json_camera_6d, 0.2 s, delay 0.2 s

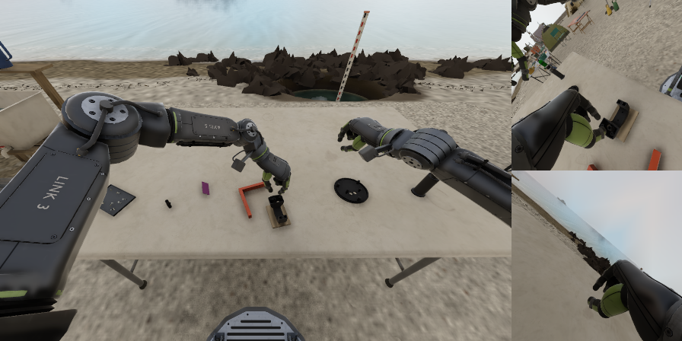R 271 -85 563, -12 27 95, -22 -95 24, 5, tips 15 33 124, 16 62 125, 6 44 74, -10 41 66, -21 39 59. L 66 66 600, 2 71 70, -96 -18 21, 7, tips 15 -31 124, 15 -62 126, 6 -43 74, -10 -40 66, -21 -39 60. Base. Head 0 45. Camera 582, 0 -71 -71
{"right": {"position": [0.271, -0.085, 0.563], "rotation": [-0.968, 0.178, -0.176, -0.218, -0.946, 0.240], "gripper": 0.005, "thumb": [0.015, 0.033, 0.124], "index": [0.016, 0.062, 0.125], "middle": [0.006, 0.044, 0.074], "ring": [-0.010, 0.041, 0.066], "little": [-0.021, 0.039, 0.059]}, "left": {"position": [0.066, 0.066, 0.600], "rotation": [-0.276, 0.678, -0.682, -0.961, -0.182, 0.207], "gripper": 0.007, "thumb": [0.015, -0.031, 0.124], "index": [0.015, -0.062, 0.126], "middle": [0.006, -0.043, 0.074], "ring": [-0.010, -0.040, 0.066], "little": [-0.021, -0.039, 0.060]}, "base": [0.000, 0.000, 0.000], "head": [0.001, 0.786]}

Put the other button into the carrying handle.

{"right": {"position": [0.271, -0.085, 0.563], "rotation": [-0.968, 0.179, -0.176, -0.218, -0.946, 0.239], "gripper": 0.005, "thumb": [0.015, 0.032, 0.124], "index": [0.015, 0.062, 0.125], "middle": [0.006, 0.044, 0.074], "ring": [-0.010, 0.040, 0.065], "little": [-0.021, 0.039, 0.060]}, "left": {"position": [0.065, 0.062, 0.597], "rotation": [-0.276, 0.676, -0.683, -0.961, -0.183, 0.207], "gripper": 0.007, "thumb": [0.015, -0.031, 0.124], "index": [0.016, -0.063, 0.126], "middle": [0.006, -0.044, 0.074], "ring": [-0.010, -0.040, 0.066], "little": [-0.021, -0.039, 0.060]}, "base": [0.000, 0.000, 0.000], "head": [0.001, 0.786]}
